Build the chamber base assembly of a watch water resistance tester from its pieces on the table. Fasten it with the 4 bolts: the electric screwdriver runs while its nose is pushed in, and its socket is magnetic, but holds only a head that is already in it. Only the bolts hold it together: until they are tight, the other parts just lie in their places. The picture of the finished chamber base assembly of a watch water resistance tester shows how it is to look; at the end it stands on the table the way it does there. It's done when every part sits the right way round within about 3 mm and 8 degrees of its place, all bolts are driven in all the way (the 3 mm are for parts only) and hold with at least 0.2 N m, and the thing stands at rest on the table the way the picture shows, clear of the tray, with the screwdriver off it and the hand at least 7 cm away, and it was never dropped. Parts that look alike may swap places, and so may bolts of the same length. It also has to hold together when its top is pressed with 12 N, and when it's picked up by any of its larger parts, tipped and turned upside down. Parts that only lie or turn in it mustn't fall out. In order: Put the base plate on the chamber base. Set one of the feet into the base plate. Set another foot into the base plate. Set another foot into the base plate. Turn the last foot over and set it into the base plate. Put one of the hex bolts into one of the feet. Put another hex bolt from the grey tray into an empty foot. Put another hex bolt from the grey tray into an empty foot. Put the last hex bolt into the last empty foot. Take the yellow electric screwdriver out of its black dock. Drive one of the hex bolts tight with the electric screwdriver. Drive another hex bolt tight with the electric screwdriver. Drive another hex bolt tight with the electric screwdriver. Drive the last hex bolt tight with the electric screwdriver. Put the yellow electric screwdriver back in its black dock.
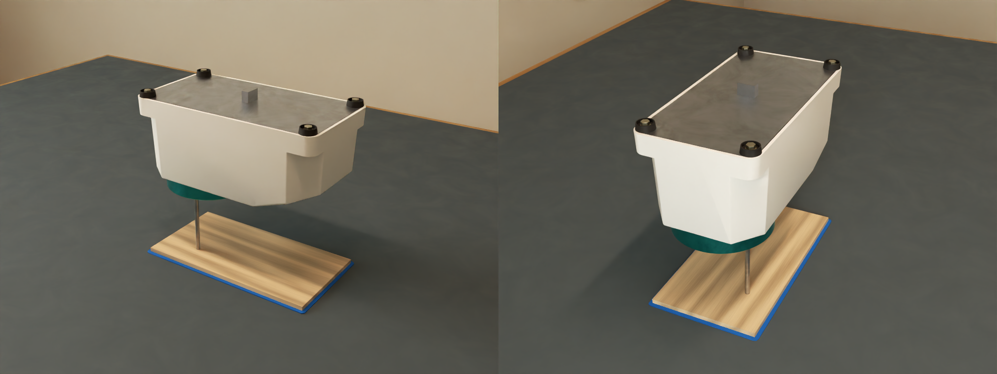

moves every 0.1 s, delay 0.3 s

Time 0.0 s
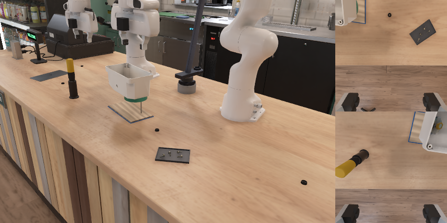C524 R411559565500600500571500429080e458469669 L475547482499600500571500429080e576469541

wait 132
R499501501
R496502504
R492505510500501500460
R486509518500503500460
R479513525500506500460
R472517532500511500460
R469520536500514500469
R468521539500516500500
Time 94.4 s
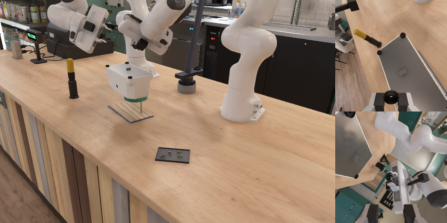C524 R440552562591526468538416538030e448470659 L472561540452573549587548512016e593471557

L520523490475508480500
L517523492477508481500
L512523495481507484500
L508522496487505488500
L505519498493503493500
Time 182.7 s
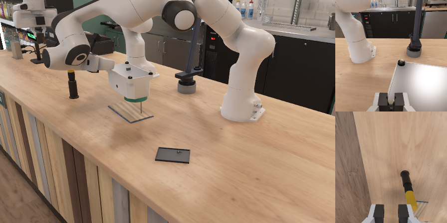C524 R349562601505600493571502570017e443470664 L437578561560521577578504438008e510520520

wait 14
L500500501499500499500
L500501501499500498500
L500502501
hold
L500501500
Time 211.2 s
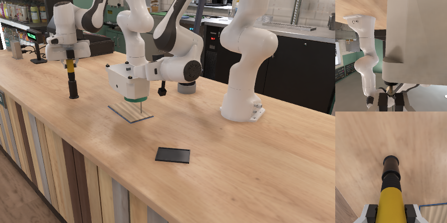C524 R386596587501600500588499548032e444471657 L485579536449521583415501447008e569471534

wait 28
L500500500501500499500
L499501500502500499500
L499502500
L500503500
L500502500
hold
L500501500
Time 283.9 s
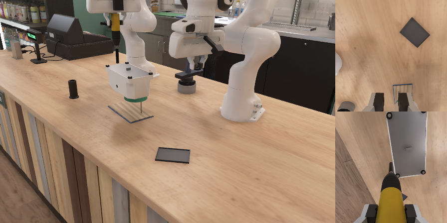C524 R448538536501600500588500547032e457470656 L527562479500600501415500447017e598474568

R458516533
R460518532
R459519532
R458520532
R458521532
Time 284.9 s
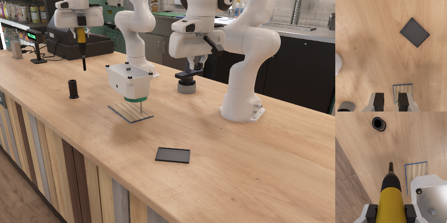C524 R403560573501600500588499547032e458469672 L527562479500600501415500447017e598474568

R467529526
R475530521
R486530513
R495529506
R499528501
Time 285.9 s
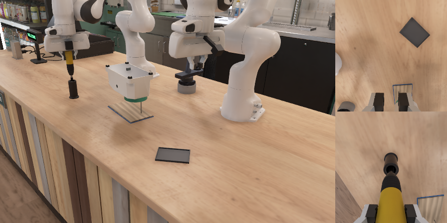C524 R386589587501600500588499547032e447470662 L527562479500600501415500447017e598474568

R500507500
hold
hold
hold
hold
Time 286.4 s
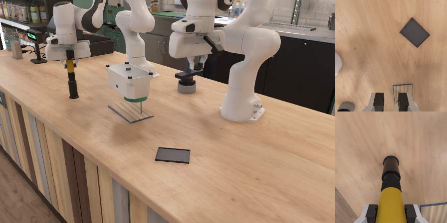C524 R386596587501600500588499547032e444471657 L527562479500600501415500447017e598474568

hold
R500500499
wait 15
R500500499499500500523
hold
hold
hold
hold
R500501501
R500499501
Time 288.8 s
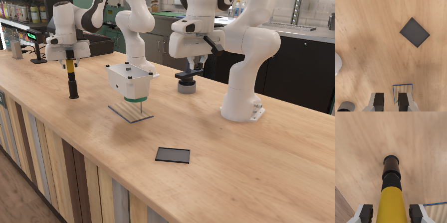C524 R386596587501600500588499547055e444471657 L527562479500600501415500447017e598474568

R500495501
R500488500
R500479500
R500472500
R500468500
R500469500500501500500
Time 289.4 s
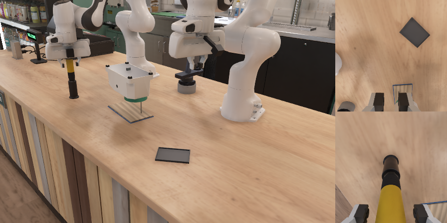C524 R386593587501600500588499547055e446470660 L527562479500600501415500447017e598474568

R500472499
R499477499
R500484499500500500500
R500491500
hold
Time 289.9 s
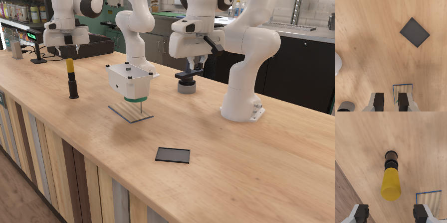C524 R386576587501600499589500546055e452469668 L527562479500600501415500447017e598474568

R500499500
hold
hold
hold
hold
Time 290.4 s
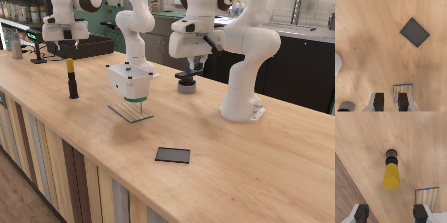C524 R386574587501600499589500546055e453469670 L527562479500600501415500447017e598474568

hold
hold
hold
hold
hold
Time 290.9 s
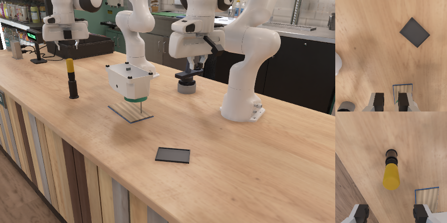C524 R386574587501600499589500546055e453469670 L527562479500600501415500447017e598474568

hold
hold
hold
hold
hold
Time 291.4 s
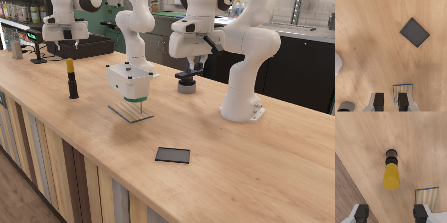C524 R386574587501600499589500546055e453469670 L527562479500600501415500447017e598474568

done
